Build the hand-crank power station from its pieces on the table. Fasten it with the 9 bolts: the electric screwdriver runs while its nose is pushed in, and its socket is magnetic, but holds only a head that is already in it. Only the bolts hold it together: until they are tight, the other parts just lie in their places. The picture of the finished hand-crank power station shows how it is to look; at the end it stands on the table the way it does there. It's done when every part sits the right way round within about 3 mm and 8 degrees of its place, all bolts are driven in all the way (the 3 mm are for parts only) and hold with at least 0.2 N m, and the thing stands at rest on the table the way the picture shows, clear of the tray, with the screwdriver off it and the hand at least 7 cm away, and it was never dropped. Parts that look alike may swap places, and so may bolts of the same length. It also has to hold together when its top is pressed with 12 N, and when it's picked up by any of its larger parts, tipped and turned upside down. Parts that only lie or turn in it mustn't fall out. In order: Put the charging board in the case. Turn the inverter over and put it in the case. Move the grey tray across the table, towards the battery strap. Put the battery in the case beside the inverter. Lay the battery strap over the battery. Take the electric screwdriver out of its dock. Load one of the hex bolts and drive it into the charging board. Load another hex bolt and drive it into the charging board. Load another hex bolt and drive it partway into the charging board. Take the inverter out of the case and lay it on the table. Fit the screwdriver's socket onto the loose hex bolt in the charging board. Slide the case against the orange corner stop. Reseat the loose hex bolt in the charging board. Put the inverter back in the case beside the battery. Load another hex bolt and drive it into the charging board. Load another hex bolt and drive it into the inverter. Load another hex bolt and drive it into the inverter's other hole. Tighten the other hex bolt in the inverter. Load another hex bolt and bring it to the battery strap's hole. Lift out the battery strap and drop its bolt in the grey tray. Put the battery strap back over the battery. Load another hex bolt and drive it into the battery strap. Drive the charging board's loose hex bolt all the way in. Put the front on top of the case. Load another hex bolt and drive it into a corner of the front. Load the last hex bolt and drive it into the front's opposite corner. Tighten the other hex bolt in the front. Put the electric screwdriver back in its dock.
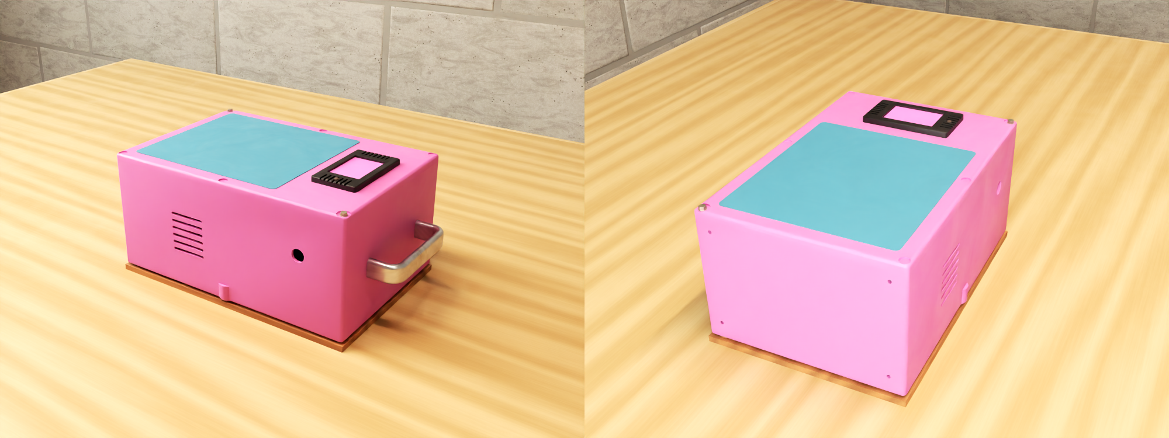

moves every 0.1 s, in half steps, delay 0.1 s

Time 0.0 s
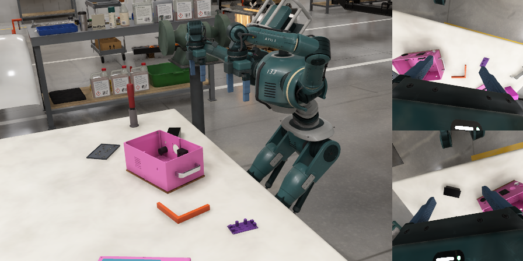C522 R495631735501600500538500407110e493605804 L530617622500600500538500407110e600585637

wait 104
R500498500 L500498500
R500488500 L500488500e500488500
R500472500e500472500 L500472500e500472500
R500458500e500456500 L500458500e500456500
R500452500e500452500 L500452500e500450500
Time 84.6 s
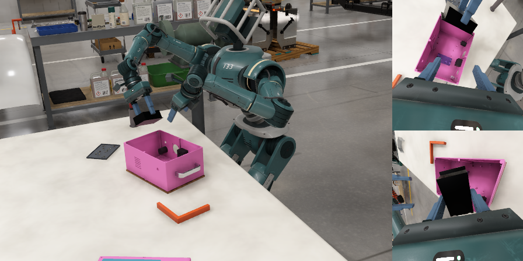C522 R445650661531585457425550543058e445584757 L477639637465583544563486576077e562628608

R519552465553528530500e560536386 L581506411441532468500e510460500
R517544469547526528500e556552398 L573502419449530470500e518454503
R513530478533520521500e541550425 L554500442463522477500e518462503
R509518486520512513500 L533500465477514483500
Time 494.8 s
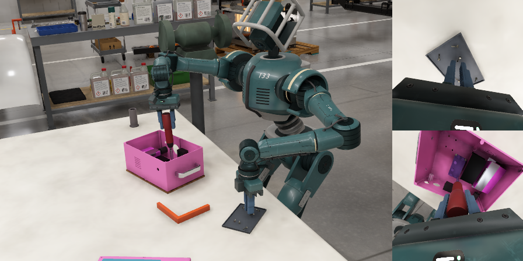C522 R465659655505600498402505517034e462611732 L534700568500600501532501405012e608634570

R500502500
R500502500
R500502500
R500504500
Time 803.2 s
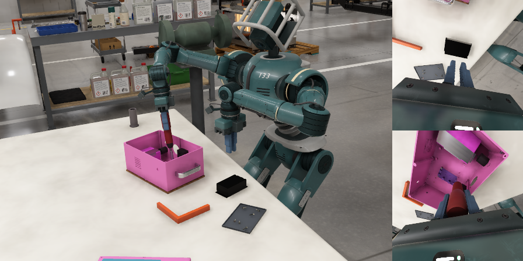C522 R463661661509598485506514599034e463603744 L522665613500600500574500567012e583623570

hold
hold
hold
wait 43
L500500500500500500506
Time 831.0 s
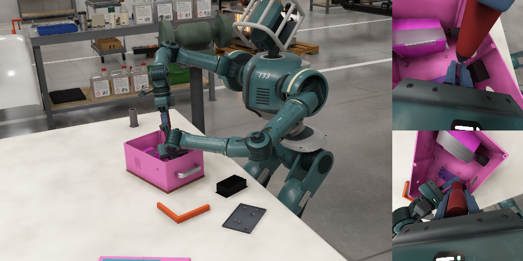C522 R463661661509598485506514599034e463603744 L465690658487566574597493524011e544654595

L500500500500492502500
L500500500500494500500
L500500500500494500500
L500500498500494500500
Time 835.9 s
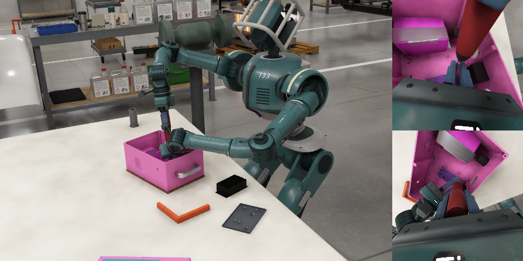C522 R463661661509598485506514599034e463603744 L465690658480566572595494531011e547654593

hold
hold
L500500500500500500514
L500500500500500500505
hold
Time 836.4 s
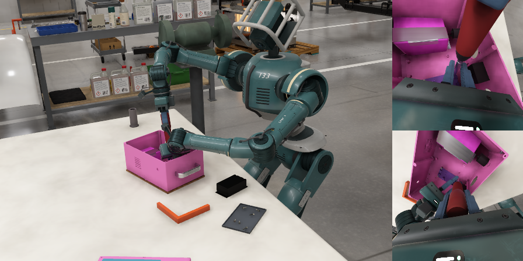C522 R463661661509598485506514599034e463603744 L465690658480566572595494531019e547654593

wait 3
L500500500500502500500
L500500500500508498500
L500500500502514496500
L500500500502518496500
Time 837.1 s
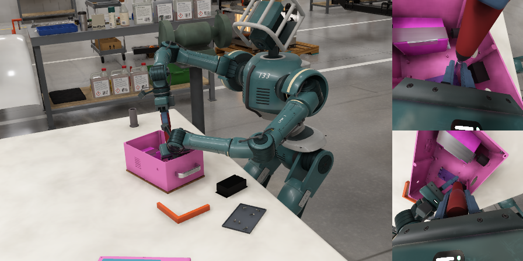C522 R463661661509598485506514599034e463603744 L465690658483566573596494529016e546654594

L502500500502518498500
L502500500502518498500
L502500500502518498500
L500500500500518498500
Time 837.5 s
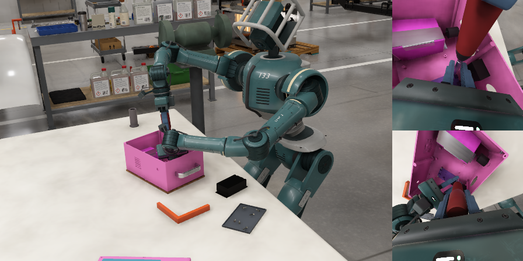C522 R463661661509598485506514599034e463603744 L466690658494565576598491516016e542654598

L502500500502518496500
L502500500502518496500
L500500500502514498500
L500498500500508500500
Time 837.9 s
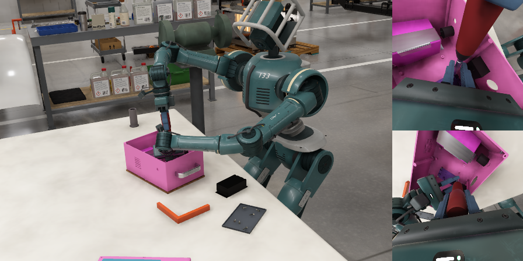C522 R463661661509598485506514599034e463603744 L466690658505564577599489502016e537652603

hold
hold
hold
L500502500500500500484
hold
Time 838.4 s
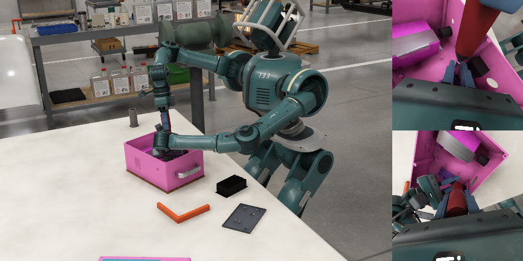C522 R463661661509598485506514599034e463603744 L466690658508564577599489499016e536651605

hold
hold
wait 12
L502500500500498500500
L502500500500494500500
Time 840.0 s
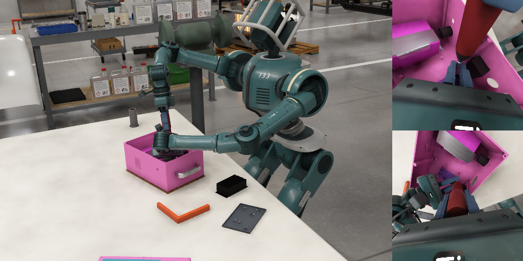C522 R463661661509598485506514599034e463603744 L466690658508564577599489499011e536651605

L502500500500492500500
L500500500500492500500
L500500500500494500500
L500500500498494500500
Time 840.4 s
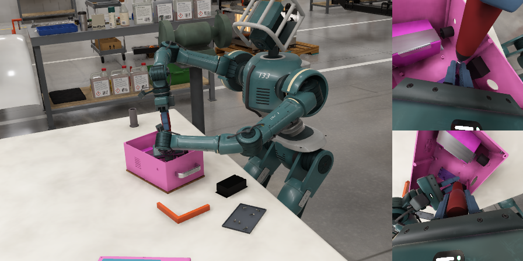C522 R463661661509598485506514599034e463603744 L466690658504564577599490504010e537652603

L500500500498492500500
L500500500500492500500
L500500500500494500500
L500500500500494500500
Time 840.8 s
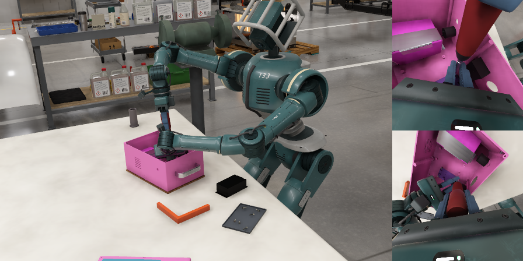C522 R463661661509598485506514599034e463603744 L466690658500565576599490509010e539653601

L500500502500492500500
L500500502500492500500
L500500502498492500500
L500500500498494500500
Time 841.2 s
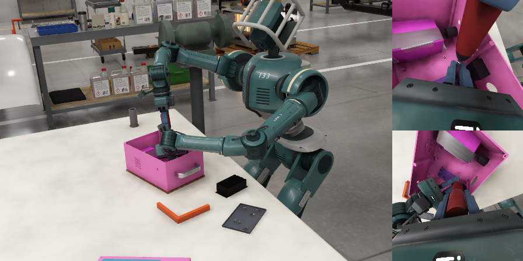C522 R463661661509598485506514599034e463603744 L466690658495565576599491514010e541653599

L500500500500494500500
L500500500500492500500
L500500500500492500500
L500500500500494500500
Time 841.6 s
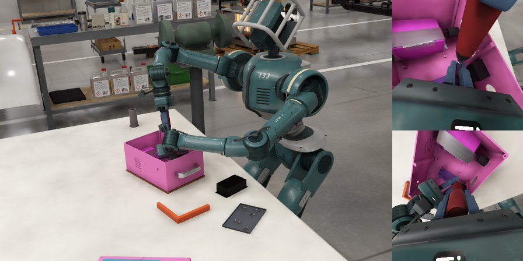C522 R463661661509598485506514599034e463603744 L466690658491565575598492519010e543654597

L500500500500494500500
L500500500500492500500
L498500500498492500500
L498500500498494500500
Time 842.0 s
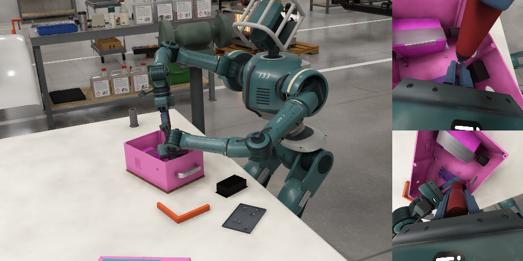C522 R463661661509598485506514599034e463603744 L466690658486566574597493524011e545654595

L498500500500494500500
L500500500500492502500
L500500500500492502500
L500500500500494500500
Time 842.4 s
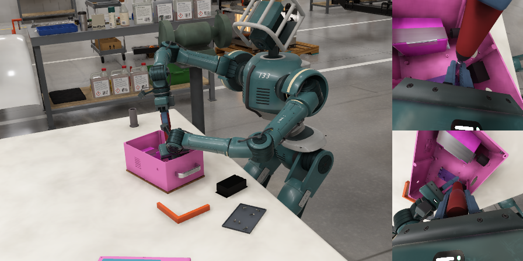C522 R463661661509598485506514599034e463603744 L465690658482566573596494529011e546654594

L500500500500496500500
hold
hold
hold
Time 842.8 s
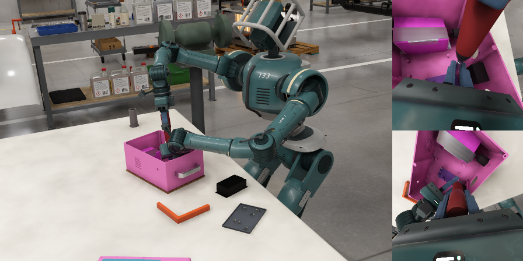C522 R463661661509598485506514599034e463603744 L465690658480566572595494532011e547655593

hold
L500500500500500500514
L500500500500500500505
hold
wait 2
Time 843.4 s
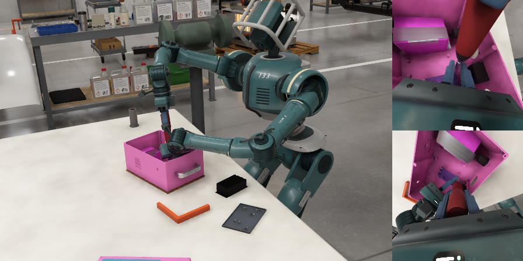C522 R463661661509598485506514599034e463603744 L465690658480566572595494532016e547655593

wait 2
L500500500500506498500
L500500500502514498500
L500500500502518498500
L502500498502520496500
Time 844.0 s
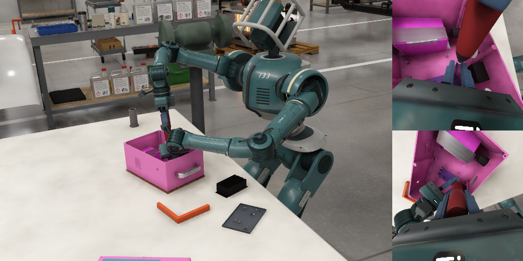C522 R463661661509598485506514599034e463603744 L465690658484566574596493527016e546654594

L504500500502520496500
L504500500502518498500
L502500500500518498500
L500498500502518496500
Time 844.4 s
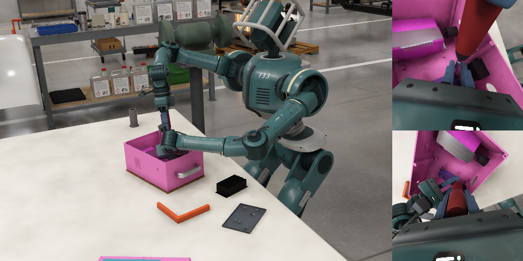C522 R463661661509598485506514599034e463603744 L466690658496565576599491514016e541654599

L500500502502518496500
L502502500502516498500
L502500500500510498500
hold
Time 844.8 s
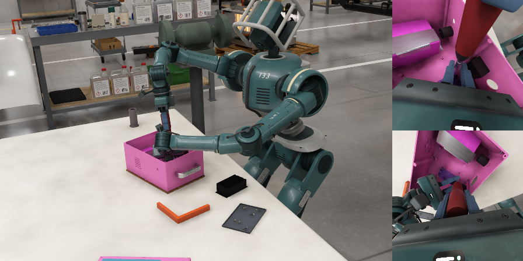C522 R463661661509598485506514599034e463603744 L466690658507564577599489500016e536652604

hold
L500500500500500500484
hold
hold
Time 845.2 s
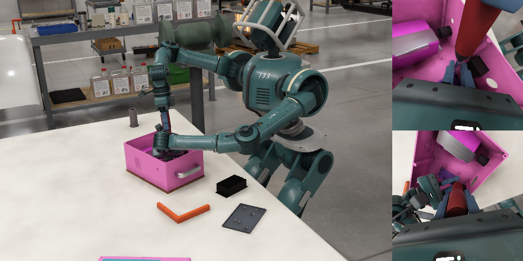C522 R463661661509598485506514599034e463603744 L466690658509564577599488499015e536651605

hold
hold
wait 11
L502500500500498500500
L502500500500496500500
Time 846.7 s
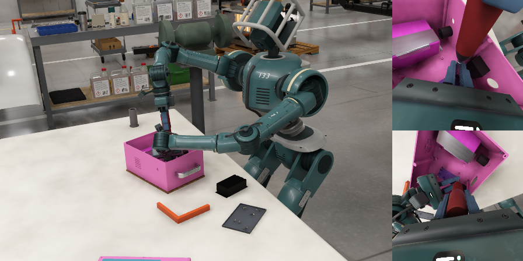C522 R463661661509598485506514599034e463603744 L466690658508564577599489499011e536651605

L502500500500494500500
L502500500500492500500
L500500500500492500500
L500500500500492500500
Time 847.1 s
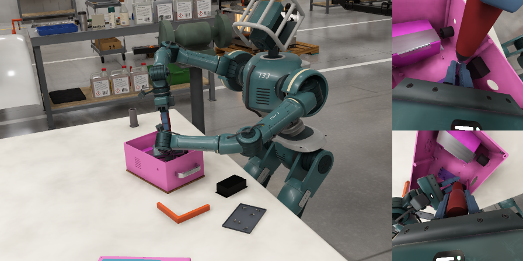C522 R463661661509598485506514599034e463603744 L466690658504564577599490504010e537652603

L500500500498492500500
L500500500498492500500
L500500500500494500500
L500500500500494500500
